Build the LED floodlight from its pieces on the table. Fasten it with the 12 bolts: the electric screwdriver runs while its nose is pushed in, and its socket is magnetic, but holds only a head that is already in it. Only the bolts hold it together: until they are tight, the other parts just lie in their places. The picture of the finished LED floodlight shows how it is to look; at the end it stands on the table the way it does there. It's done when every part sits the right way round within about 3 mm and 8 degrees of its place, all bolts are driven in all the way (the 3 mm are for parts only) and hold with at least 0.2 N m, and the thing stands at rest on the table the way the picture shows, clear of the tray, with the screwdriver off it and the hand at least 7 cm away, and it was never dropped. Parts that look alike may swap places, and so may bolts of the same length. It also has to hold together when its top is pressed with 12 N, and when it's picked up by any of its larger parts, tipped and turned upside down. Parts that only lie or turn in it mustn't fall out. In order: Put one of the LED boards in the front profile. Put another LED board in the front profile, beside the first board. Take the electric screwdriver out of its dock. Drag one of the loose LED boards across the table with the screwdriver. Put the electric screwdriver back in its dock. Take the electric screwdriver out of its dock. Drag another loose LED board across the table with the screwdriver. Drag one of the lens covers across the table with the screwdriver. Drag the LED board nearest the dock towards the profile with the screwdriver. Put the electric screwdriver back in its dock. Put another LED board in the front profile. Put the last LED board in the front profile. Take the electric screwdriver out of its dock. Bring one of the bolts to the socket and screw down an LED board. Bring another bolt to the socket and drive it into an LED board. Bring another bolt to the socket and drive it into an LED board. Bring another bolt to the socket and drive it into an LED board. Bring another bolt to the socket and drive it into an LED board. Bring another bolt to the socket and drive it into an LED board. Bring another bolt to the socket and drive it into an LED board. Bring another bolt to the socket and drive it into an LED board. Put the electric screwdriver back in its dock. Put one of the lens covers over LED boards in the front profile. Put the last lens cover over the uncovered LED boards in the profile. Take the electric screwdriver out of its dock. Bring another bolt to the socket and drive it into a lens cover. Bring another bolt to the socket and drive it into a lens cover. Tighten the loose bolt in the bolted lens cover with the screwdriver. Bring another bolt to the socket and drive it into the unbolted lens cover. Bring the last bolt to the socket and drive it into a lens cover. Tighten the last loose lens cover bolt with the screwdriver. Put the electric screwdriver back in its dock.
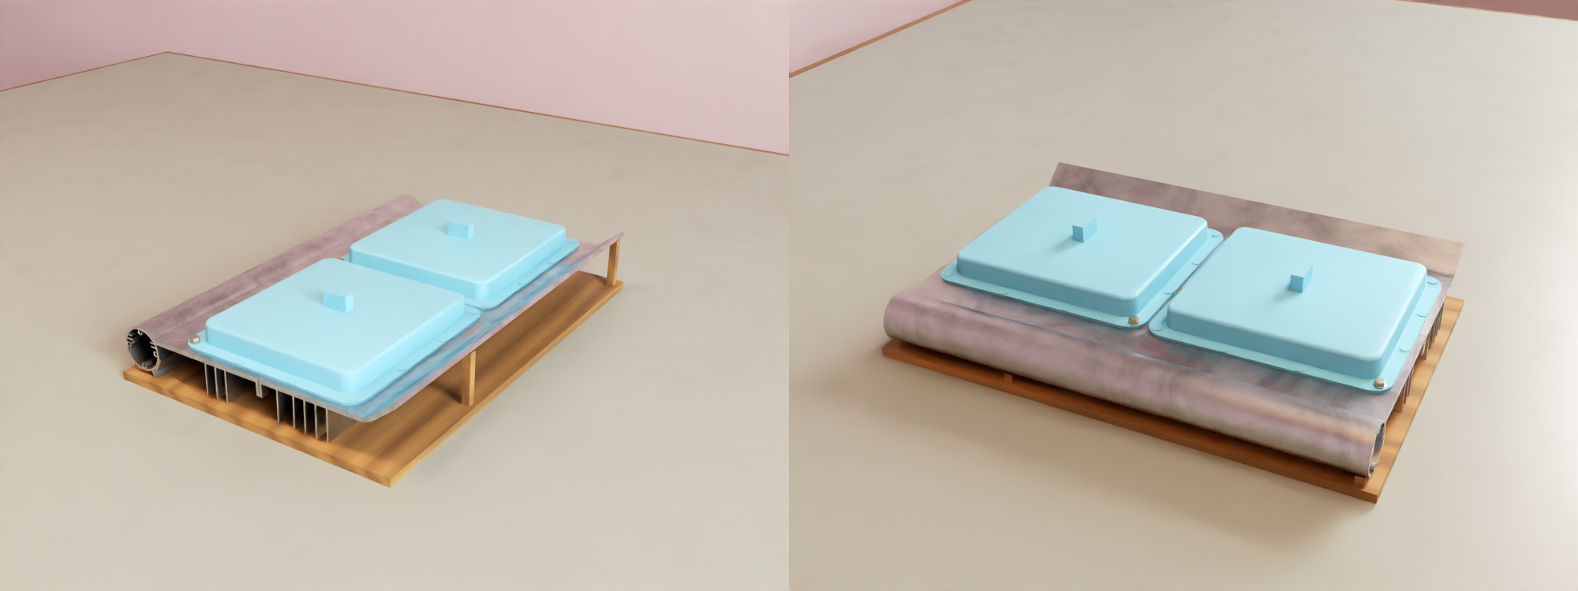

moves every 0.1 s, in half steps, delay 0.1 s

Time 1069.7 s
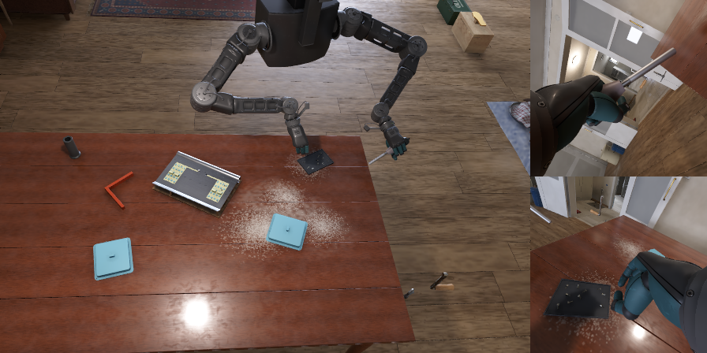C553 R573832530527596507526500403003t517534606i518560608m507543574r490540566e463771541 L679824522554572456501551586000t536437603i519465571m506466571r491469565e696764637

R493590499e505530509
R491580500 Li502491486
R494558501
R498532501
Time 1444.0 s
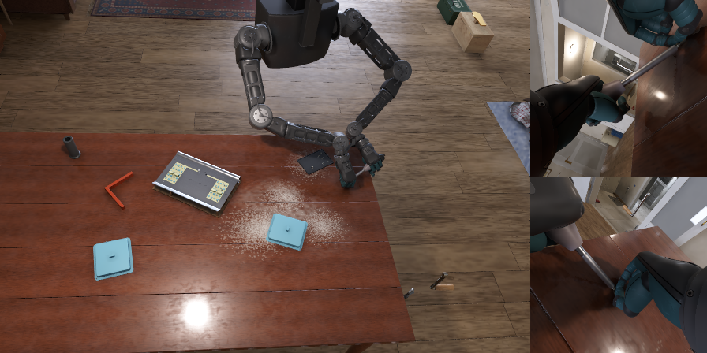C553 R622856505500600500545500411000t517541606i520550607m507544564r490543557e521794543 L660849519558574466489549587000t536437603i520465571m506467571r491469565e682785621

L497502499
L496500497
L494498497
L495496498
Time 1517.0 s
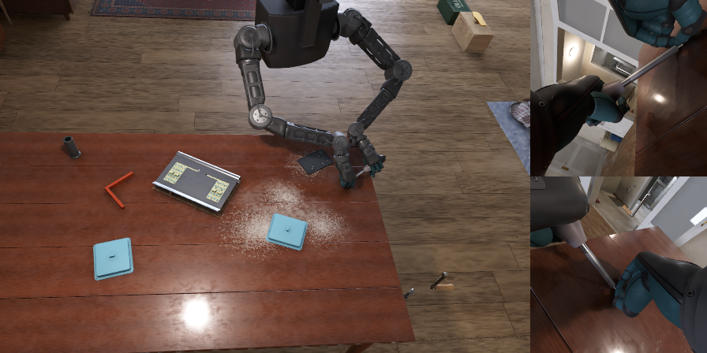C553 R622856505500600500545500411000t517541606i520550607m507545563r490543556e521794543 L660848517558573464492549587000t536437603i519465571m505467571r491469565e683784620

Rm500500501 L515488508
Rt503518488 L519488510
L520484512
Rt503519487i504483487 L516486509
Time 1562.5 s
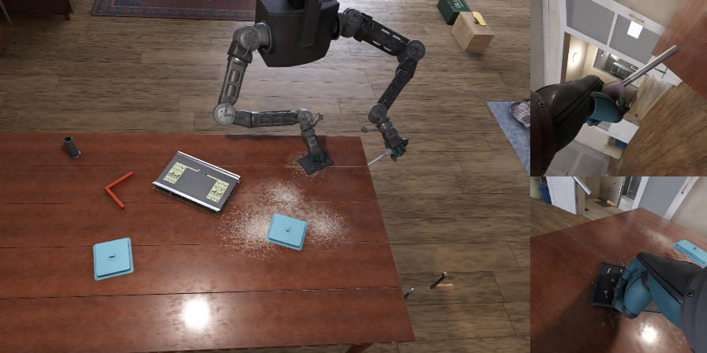C553 R594855543526596508529500404000t518538606i519551607m507544570r490540561e483804554 L678824522557572460498550587000t536437603i520465570m506466570r491469565e695768636

R499478498t500503499i500497499m500500497r500501498
R499480498
R500486500r500501499
hold
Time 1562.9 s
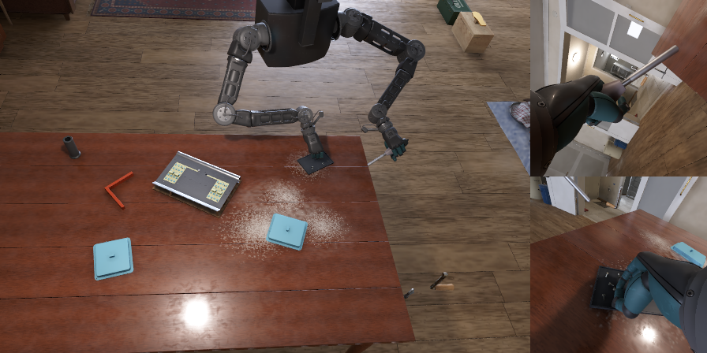C553 R594851542527596508529500404000t518538606i519551608m507544567r490541559e483803554 L678824522557572460498550587000t536437603i520465570m505466570r491469565e695768636

R502498499
Li502491487
hold
Lr498488487
hold
R500500500
Li501491486m500487489
hold
Lr499488487
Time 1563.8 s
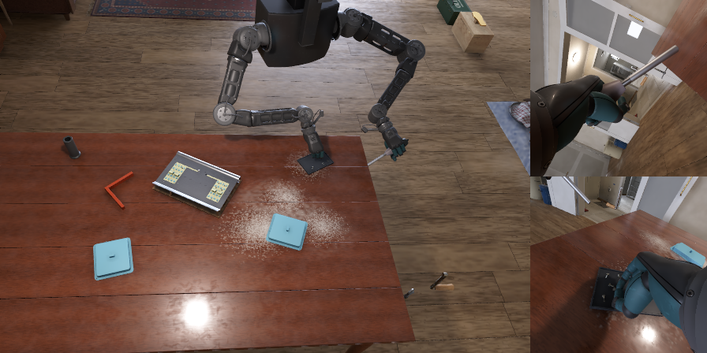C553 R594850542526596508529500404000t518538606i519551608m507544567r490542559e483803553 L678824522557572460498550587000t536437603i520465570m505467570r491469565e695768636

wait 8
Lm500486490
Lr500488487
R504496495
R509488488
R523482471501496502500
R542482448502490504500e538480470
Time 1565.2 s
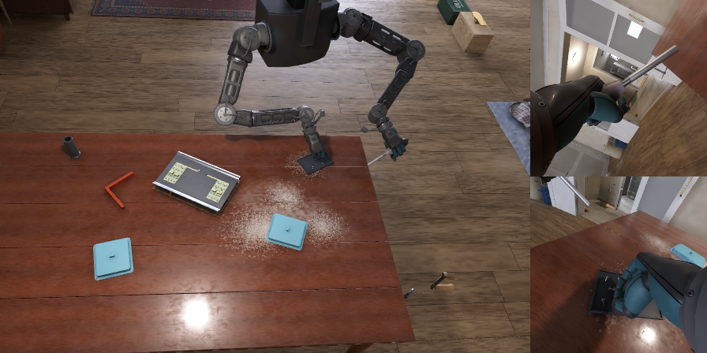C553 R596848540526596509530500405000t518538606i519551608m507544567r490542559e485802552 L678824522557572460498550587000t536437603i520465571m506466570r491469565e695768636

R554488428502488504500
R561494419502488504500
R561498419501490502500
R558500418499492498500e556480477 Lr499488486
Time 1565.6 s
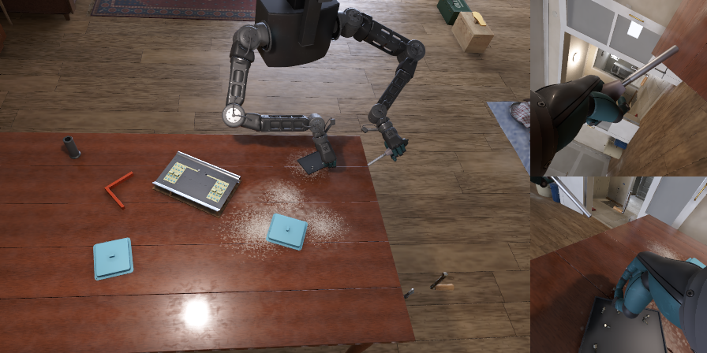C553 R609847523522597512538503407000t518538606i519551608m507544567r490542559e497798546 L678824522557572460498550587000t536437603i520465571m506466570r491469565e695768636

R554506419498492496500
R552514420498494496500
R543522433497496495500
R528530455i501497498
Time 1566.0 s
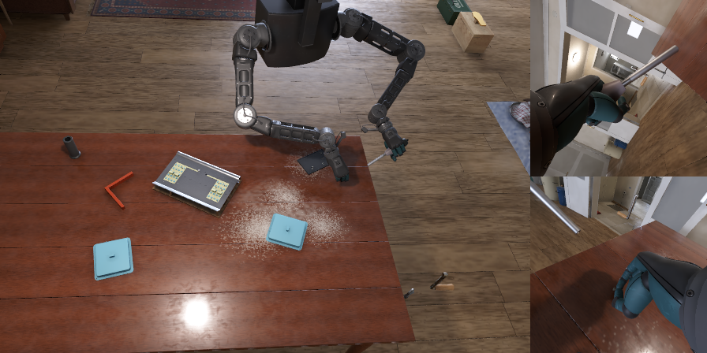C553 R619849508523596513542502409000t518538606i519551608m507544567r490542559e506795543 L678824522557572460498550587000t536437603i520465570m506467570r491469565e695768636

R513534477
R505530493 Lr498488487
R502520499t500502499i500499499 L495506498
R502508499t500501500i499500500 L487522493501500502500
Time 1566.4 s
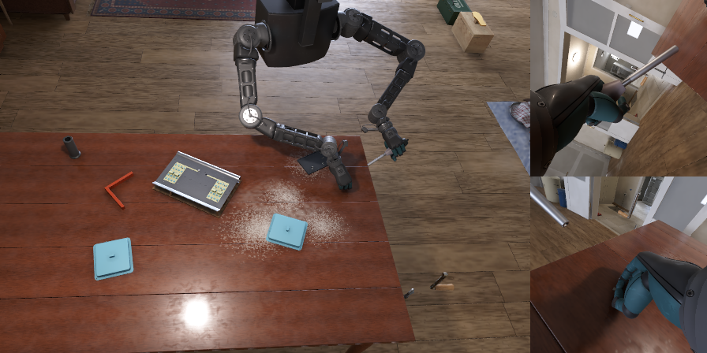C553 R622855504524596512542500409000t518538606i520551608m507544567r490542559e512796544 L678824522557572460498550587000t536437603i520465570m506467570r491469565e695768636

Rt500498500i499502500 L474542489
Rt500495500i499504500 L461560482
R497500499498498501500t500494501i499509500m500500502r500500501 L455568479501500502500r499488487
R495500498497498506500t500497500i499507500m500499503r500499504 L455566479e469536455
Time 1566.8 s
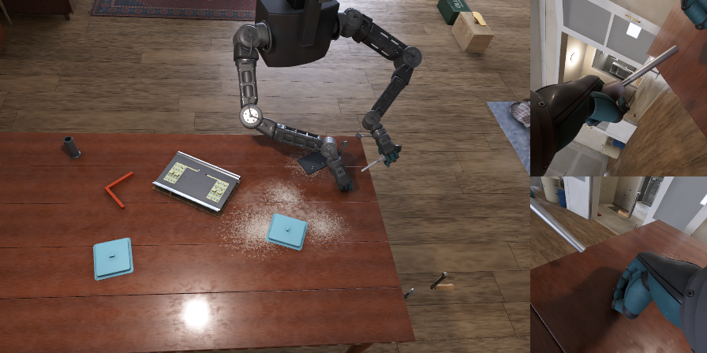C553 R622856504525596511542500409000t518535606i519554608m507544567r490542559e512796545 L671835519556572460498549587000t536437603i520465570m506467570r491469565e692774631

R492500498494500515500m500499504r500499505 L463554482
R493500499489500522500m500499503r500499505e520484491 L474534485
R491500500487500527500 L482522492
R490498499487500527500m499500502 L485516494
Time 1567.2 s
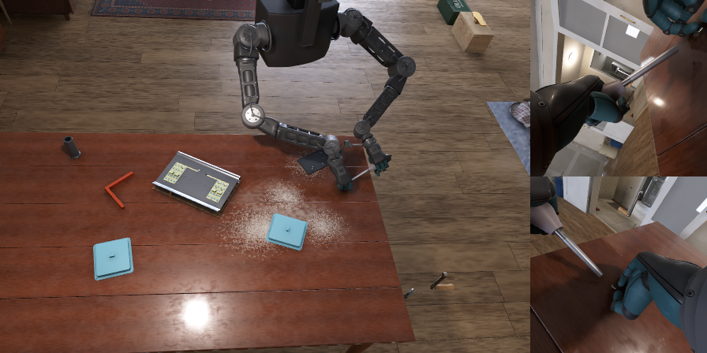C553 R619856503510599505543500410003t518533606i518560608m507542571r490540565e515794543 L664846515556573460497549587000t536437603i520465570m506467570r491469565e685781622

R493498499489500522500t500505500i501495500m499501503r500500501 L486514496
L492512498
Ri501495500 L496508497
R502502499i500495500
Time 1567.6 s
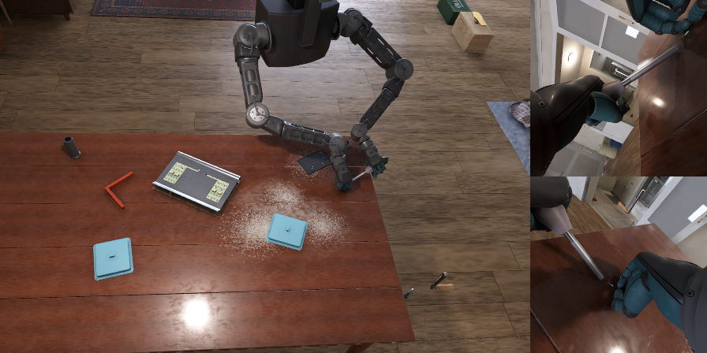C553 R618855503500600500543500410000t518538606i519555608m506543574r490540566e518792543 L662848514556573460497550587000t536437603i520465570m506467570r491469565e684783621

Rt500501500i500496500
R501504502t500501500i500497500
Rt500503500
Rt500504500
Rt500500499 Lr500488487
Rt500502498i500496498m500501498r500500498
Ri501496498m500500497r500500497
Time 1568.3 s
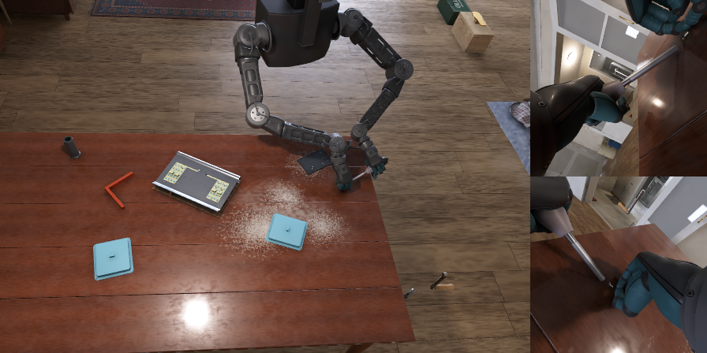C553 R618856503501600500543499410000t518540606i519552608m506543573r490540566e518793543 L662848514556573460497550587000t536437603i520465570m506467570r491469565e684783621

Rm500500497r500500497
Rm500500497r500500497
R499504503m500500497r500500497 Lr499488487
Rm500500497
Rm500500497r500501498
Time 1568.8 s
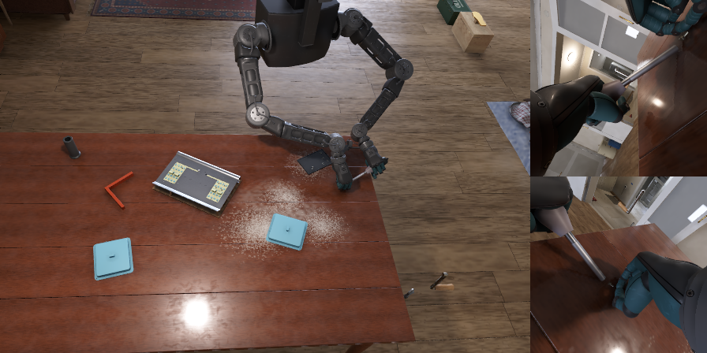C553 R618856503500600500543499410000t517540606i520551607m506543569r490540561e518793543 L662848514556573460497550587000t536437603i520465570m506467570r491469565e684783621

Rm500501498
Rr500501499 Lm499487489
hold
hold
hold
Lr498488487
hold
hold
Lm500486490
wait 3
Lr499488488
hold
hold
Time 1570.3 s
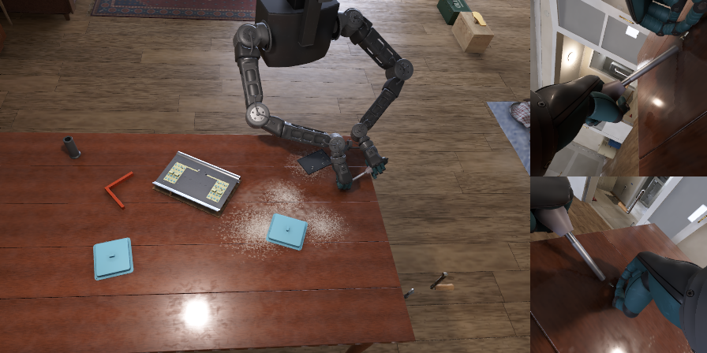C553 R618856503501600500543499410000t517540606i520551607m506544566r490542559e518793543 L662848514556573460497550587000t536437603i520465570m505467570r491469565e683783621

hold
hold
hold
Lr500488487
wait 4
Lr499488487
R500502500t501508496i501492496m500500501 L496500509500494500500
R501500497t503515490i503486490m501500500 L488500520500484500500
R503500496t504521486i504482486m500500499r500501499 L484500518502484499500i501492485
R504500498i504482486m500500497r500501498 L487500505
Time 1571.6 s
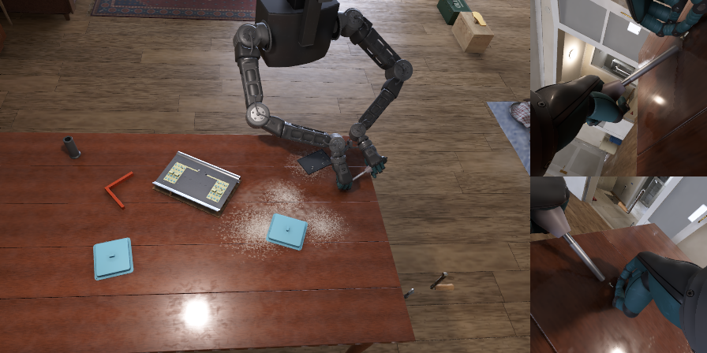C553 R618856503500600500543500410000t517540606i520550607m506544567r490542559e518793543 L661849516557573463492550586000t536437603i520465570m505467570r491469565e683785621

R506500499i504482486r500501498 L494500497m500486490
R505502502t504521485m500501498r500501498 L495502496500500500500
hold
R500504500 L497502499
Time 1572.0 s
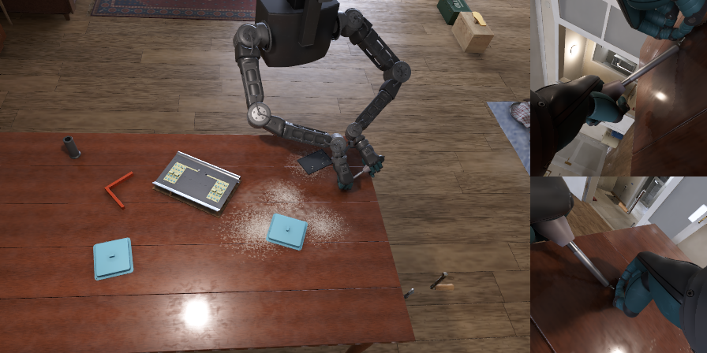C553 R619856502500600500543500410000t517541606i520550607m506545564r490543557e520792543 L659849517559573465489550586000t536437603i520465570m505467570r491469565e681786619

R500506500m500500499
hold
hold
Li502491486
hold
hold
Lr498488487
hold
hold
Lm500487489r499488487
hold
hold
Li501491486
hold
hold
hold
Lm500486490
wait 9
Lr500488487
hold
hold
hold
hold
L497500499r499488487
L496500497
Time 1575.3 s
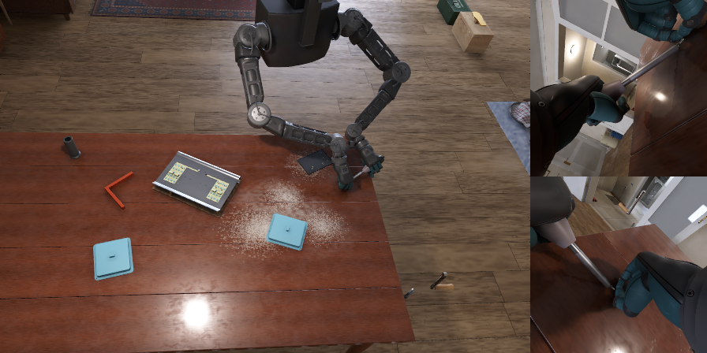C553 R619856502501600500543499410000t517541606i520550607m506545563r490543556e520793543 L659849516558573465489550586000t536437603i520465570m506467570r491469565e681786619

hold
L497500499
hold
L495502498
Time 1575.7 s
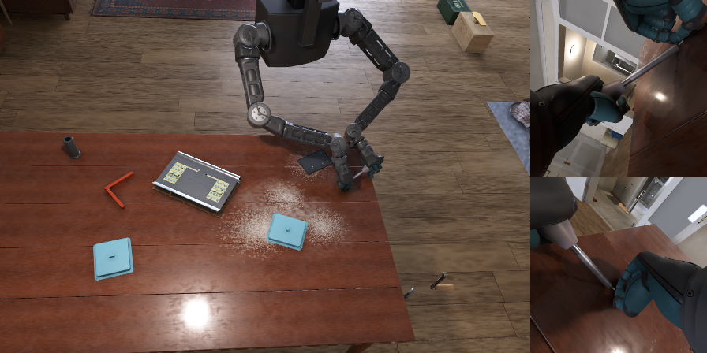C553 R619856502501600500543499410000t517541606i520550607m506545563r490543556e520793543 L658849516558573465489550586000t536437603i520465570m506467570r491469565e681786619

hold
L496500497
L497498499
L497496499r498488487
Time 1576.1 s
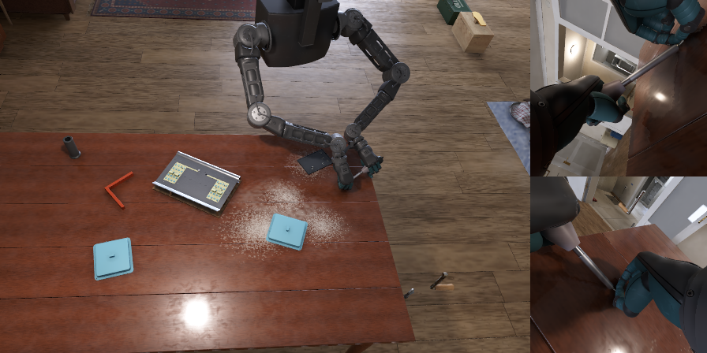C553 R619856502501600500543499410000t517541606i520550607m506545563r490543556e520793543 L657849516558574465489550586000t536437603i520465570m506467570r491469565e680786618

L497496499
L498496501m499486490
L501500502
L502502504
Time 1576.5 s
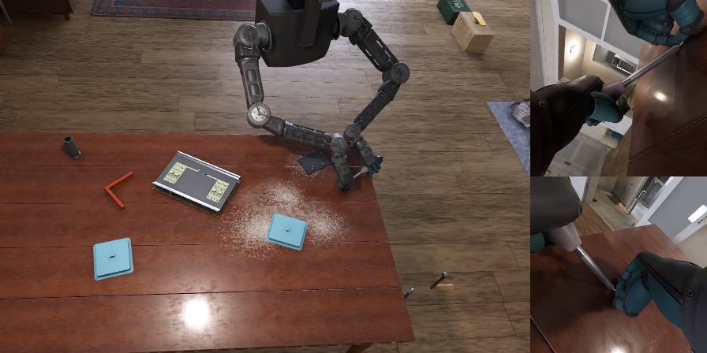C553 R619856502501600500543499410000t517541606i520550607m506545563r490543556e520793543 L657849516558573465489550586000t536437603i520465570m505467570r491469565e680786618

L505502504e504494498
L506504506
L502502504
L498502501r499488486
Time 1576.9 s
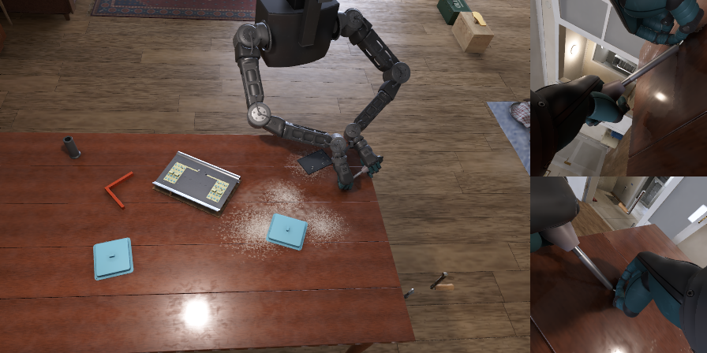C553 R619856502501600500543499410000t517541606i520550607m506545563r490543556e520793543 L658849516558573465489550586000t536437603i520465570m505466570r491469565e681786618

L495502498
L495500498
L496498497m500486490
L499496498
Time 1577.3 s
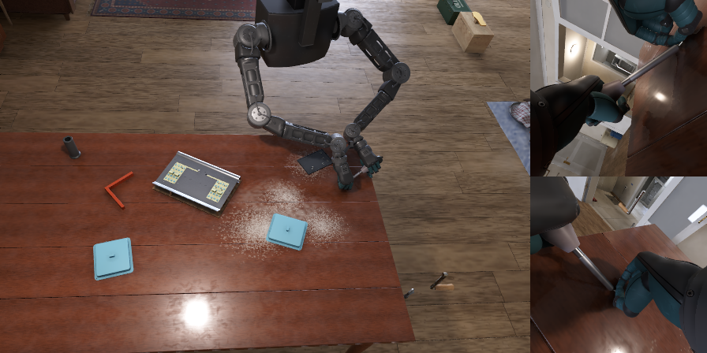C553 R619856502501600500543499410000t517541606i520550607m506545563r490543556e520793543 L657849516558574465489550586000t536437603i520465570m505467570r491469565e680786618

L499494498r500488487
hold
L502500499
L504502500
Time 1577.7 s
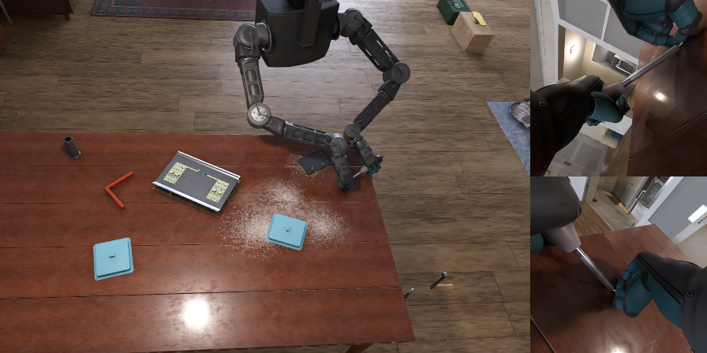C553 R619856502501600500543499410000t517541606i520550607m506545563r490543556e520793543 L657849516559573465490549586000t536437603i520465570m505467570r491469565e680786618

L505504502
hold
hold
L500502500
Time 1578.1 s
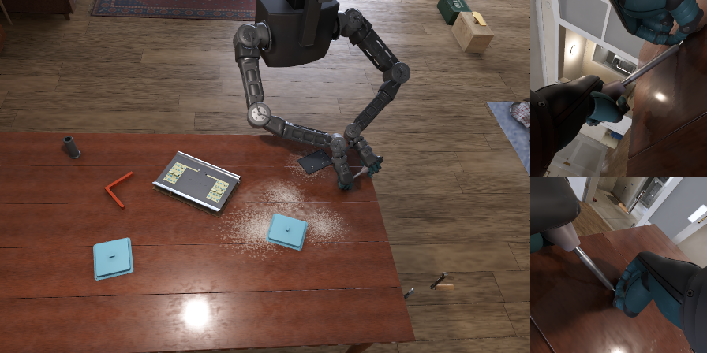C553 R619856502501600500543499410000t517541606i520550607m506545563r490543556e520793543 L658849516558573465489550586000t536437603i520465570m505467570r491469565e681786618

L499500498r499488487
Li502491487m500487489
L497498499
L496496497
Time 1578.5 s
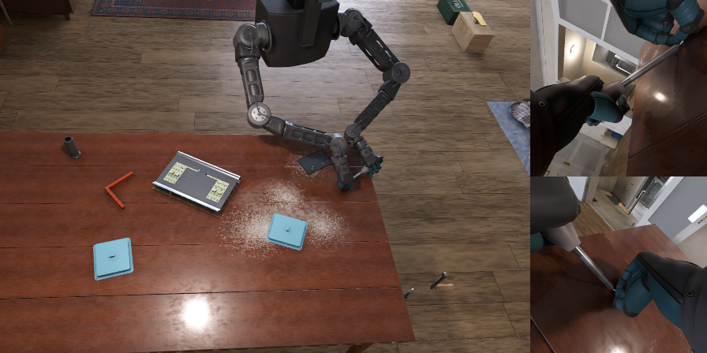C553 R619856502501600500543499410000t517541606i520550607m506545563r490543556e520793543 L657849516558574465489550586000t536437603i520465570m506467570r491469565e680786618

L496494497
L500492500
L504492503m500486490
L507492505r498488487
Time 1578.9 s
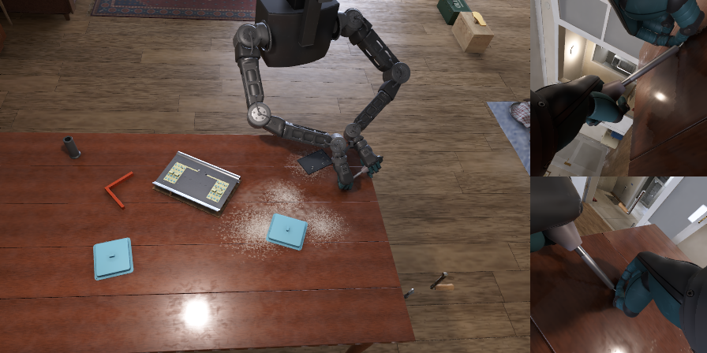C553 R619856502501600500543499410000t517541606i520550607m506545563r490543556e520793543 L657848516559573465490550586000t536437603i520465570m506467570r491469565e681786618

L514490509
L517486511i501491486
L520484512
L516486509
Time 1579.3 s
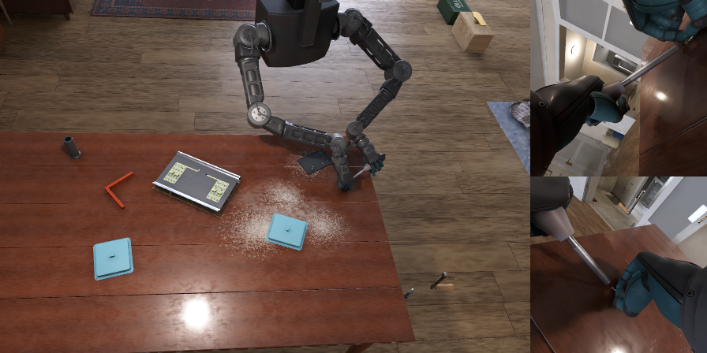C553 R619856502501600500543499410000t517541606i520550607m506545563r490543556e520793543 L660846517559573465490550586000t536437603i520465570m506467570r491469565e682785620

L509492504r499488487
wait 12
Lr500488487
L501498502
hold
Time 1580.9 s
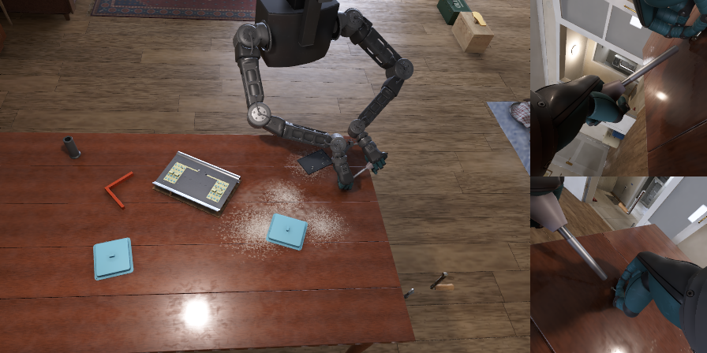C553 R619856502501600500543499410000t517541606i520550607m506545563r490543556e520793543 L662845518559573465490550586000t536437603i520465570m506467570r491469565e684783622

Lr499488487
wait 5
R496506500 L498504496500502500500
R492506498 L497512490500506500500
R489506497 L496516484501510502500
L495518482501512502500e498494492
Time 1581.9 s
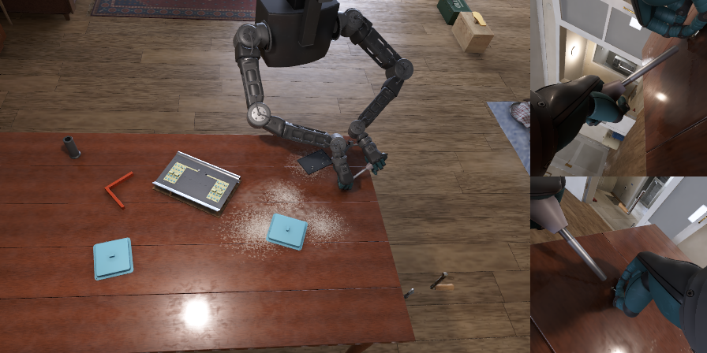C553 R619856502501600500543499410000t517541606i520550607m506545563r490543556e519793543 L662846517558573464492550586000t536437603i520465570m506467570r491469565e683784621

L495512487500510500500
hold
Ri504482485 L498502501r498488487
hold
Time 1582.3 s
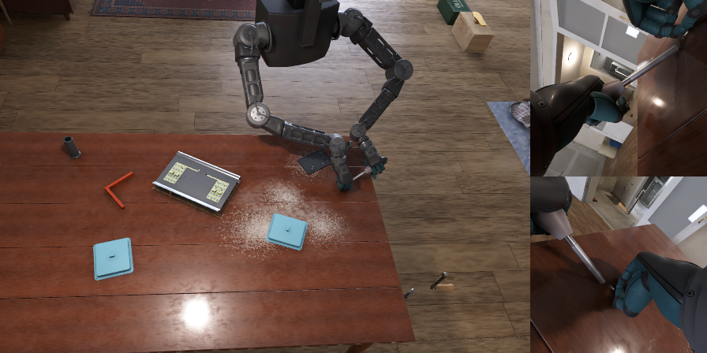C553 R619856502501600500543499410000t517541606i520550607m506545563r490543556e519792543 L661848514556573460497550587000t536437603i520465570m506467570r491469565e683783620

hold
hold
hold
Lm499487490r499488487
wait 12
Lm500487490
hold
hold
hold
Lr500488487
hold
hold
Lr499488487
hold
hold
hold
hold
hold
L496500505502496499500
R494504501 L489498513502486499500m500487489
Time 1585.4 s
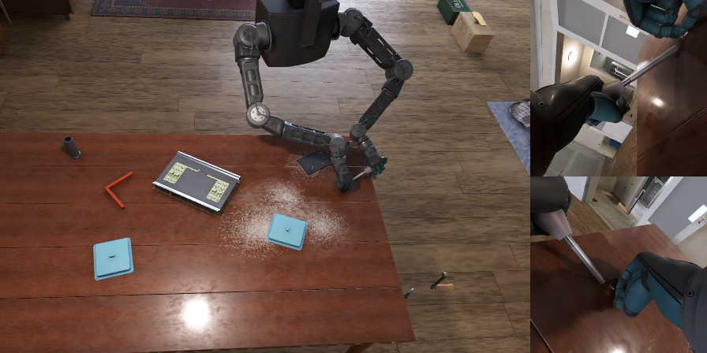C553 R619856502501600500543499410000t517541606i520550607m506545563r490543556e519792543 L661849515556573461496550587000t536437603i520465570m505467570r491469565e683784620

R494502501 L484498516500482500500
R496502502 L484500509
R501502502 L491500500
R504502503 L498500496m500486490r498488487
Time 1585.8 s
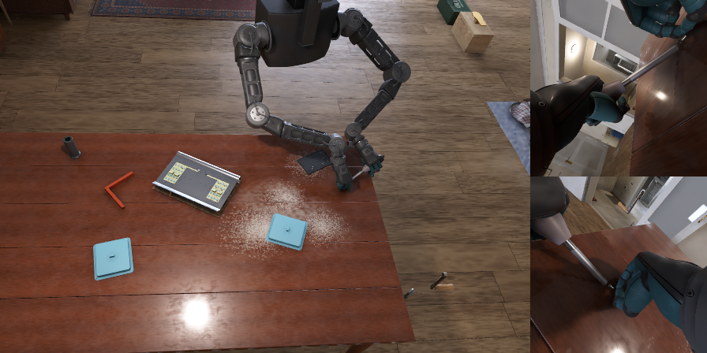C553 R618856502500600500543500410000t517541606i520550607m506545563r490543556e518793543 L658849517559573466489550586000t536437603i520465570m506467570r491469565e681786619

R504504503 L499502498
L497502499
R501506502
L498502501
